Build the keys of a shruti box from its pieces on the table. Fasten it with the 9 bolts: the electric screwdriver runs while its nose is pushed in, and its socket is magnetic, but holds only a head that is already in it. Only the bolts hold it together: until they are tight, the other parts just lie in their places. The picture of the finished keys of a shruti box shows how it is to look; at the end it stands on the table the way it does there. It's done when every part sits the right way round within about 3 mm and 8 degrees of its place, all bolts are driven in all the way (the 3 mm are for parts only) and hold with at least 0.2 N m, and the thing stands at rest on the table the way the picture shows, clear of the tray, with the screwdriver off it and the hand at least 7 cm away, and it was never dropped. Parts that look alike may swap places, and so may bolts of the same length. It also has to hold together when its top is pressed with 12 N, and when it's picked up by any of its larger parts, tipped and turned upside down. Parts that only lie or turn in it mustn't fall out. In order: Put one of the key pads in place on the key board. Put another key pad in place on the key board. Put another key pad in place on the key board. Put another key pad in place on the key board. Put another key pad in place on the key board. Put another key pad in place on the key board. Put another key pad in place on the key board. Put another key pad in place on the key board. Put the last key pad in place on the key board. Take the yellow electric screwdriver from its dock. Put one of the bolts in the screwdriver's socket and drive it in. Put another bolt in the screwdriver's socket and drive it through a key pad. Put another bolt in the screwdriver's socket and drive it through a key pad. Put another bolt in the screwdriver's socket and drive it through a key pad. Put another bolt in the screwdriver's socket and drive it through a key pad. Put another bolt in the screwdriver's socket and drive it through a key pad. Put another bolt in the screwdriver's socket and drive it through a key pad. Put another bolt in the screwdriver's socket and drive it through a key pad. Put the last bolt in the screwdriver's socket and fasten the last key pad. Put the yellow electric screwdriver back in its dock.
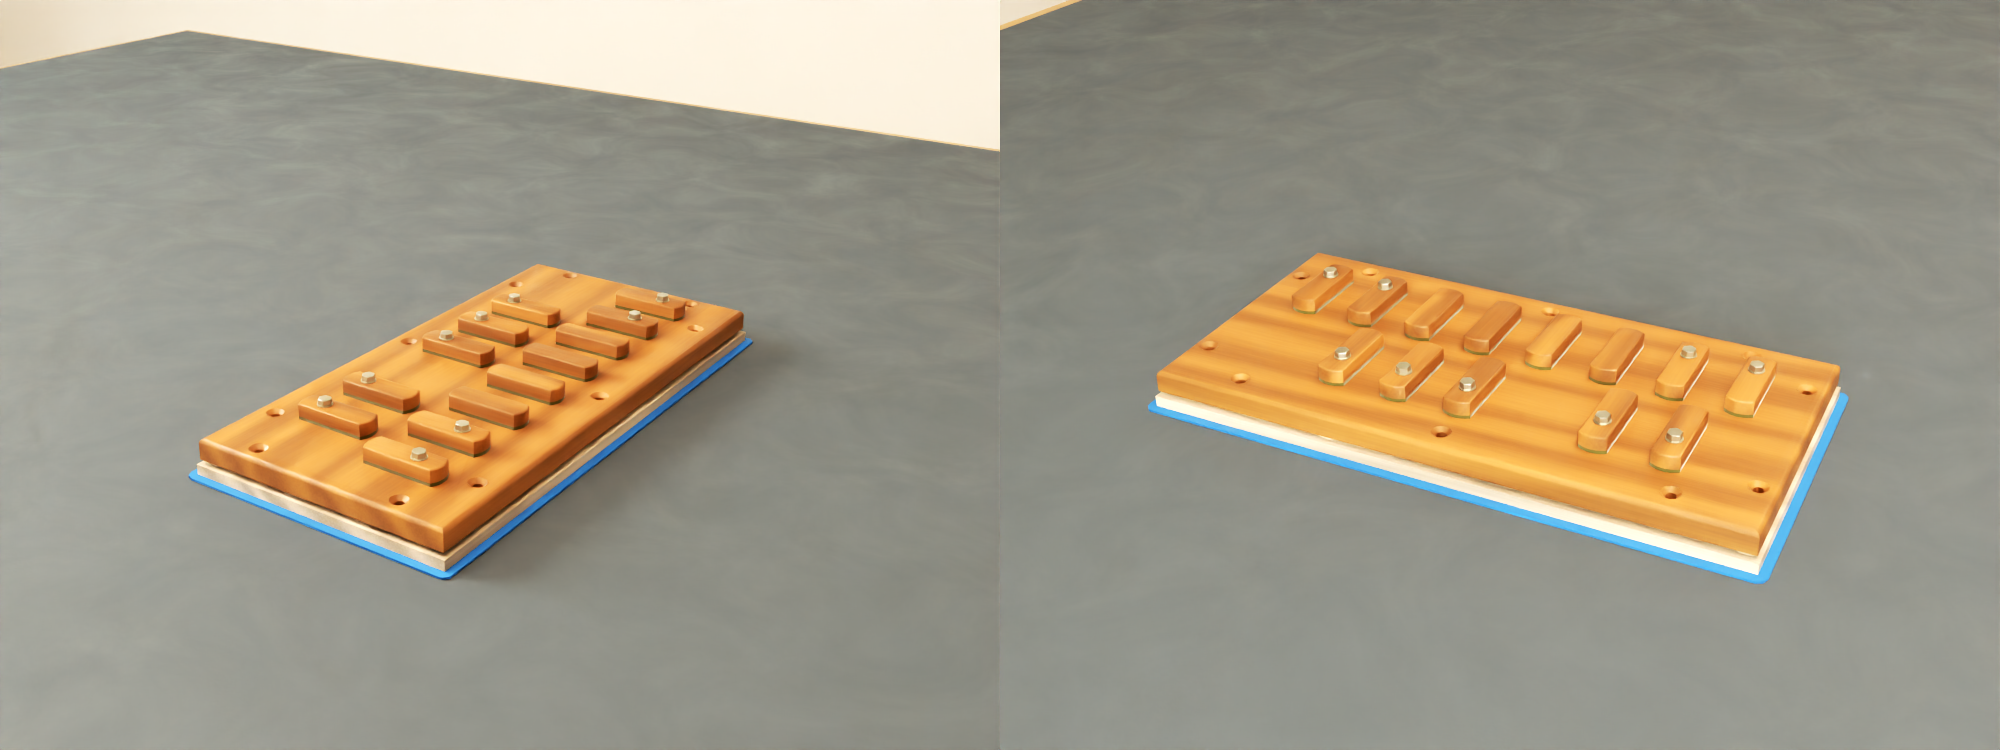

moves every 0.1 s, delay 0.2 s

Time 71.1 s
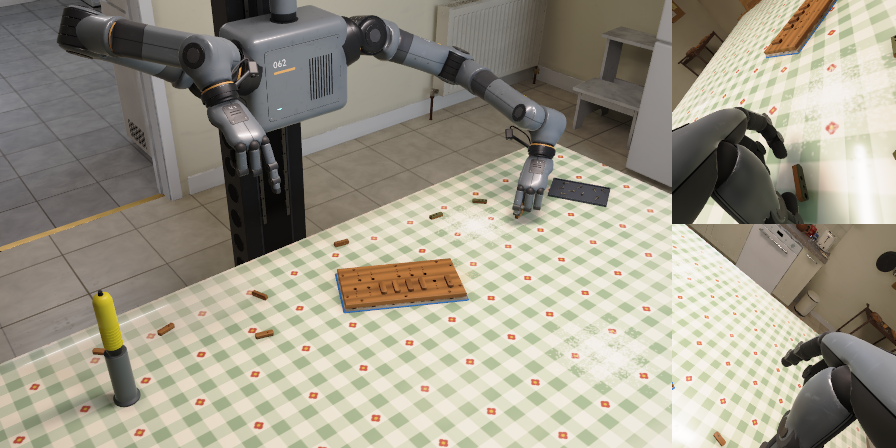C533 R459651522500600499558499418071t517487622i529605624m506544575r487540567e372608596 L616733619499600499536502593017t517477608i526430609m506457575r487460566e579674714

L502509499t502481493i499518491m500500497
L500505500t502483494i499514494m500500497r500500497
L498502501t501489496i499508498m500500497r500500497
L496500502t500495498i499504501m500500497
L495499503t500499500i500501501m500500499r500500499
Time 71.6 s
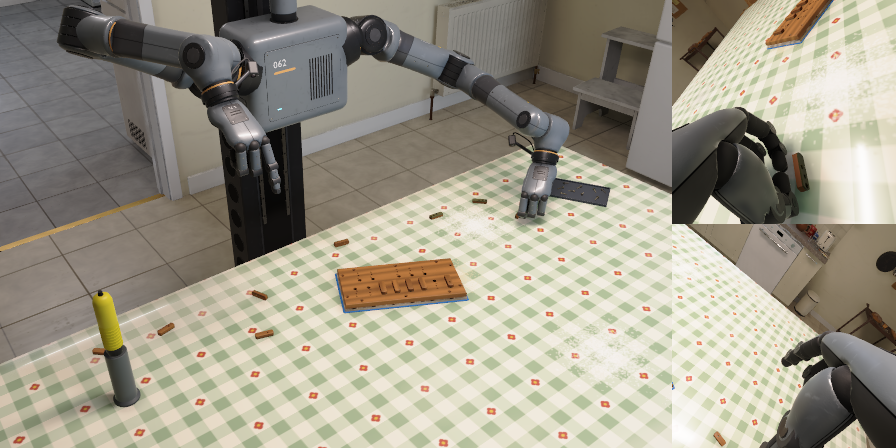C533 R459651522500600499558499418071t517487622i529605624m506544575r487540567e372608596 L617737618499600499535502594000t519460602i525446602m506456571r487460563e579675713

L496498504t499505503i500496503m500500503r500500503
L496498503t499513505i501487505m500500506r500500505
L496498503t499509505i501493505r500500505
L496497503t499510503i501492503
L496497502t499504501i500498501
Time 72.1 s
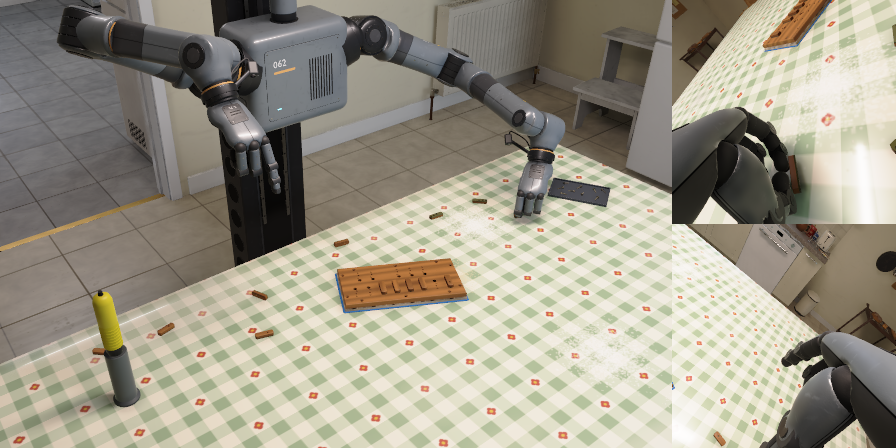C533 R459651522500600499558499418071t517487622i529605624m506544575r487540567e372608596 L615736620499600499535502594001t518466606i525440607m506457573r487460565e578675716

L496498502t500508501i501493500
L497497502t500503500i500499500
L497495502500503500500t500506500i501494500
L496494503500506500500t500509500i501491500
L496495502500505500500t500510501i501489500
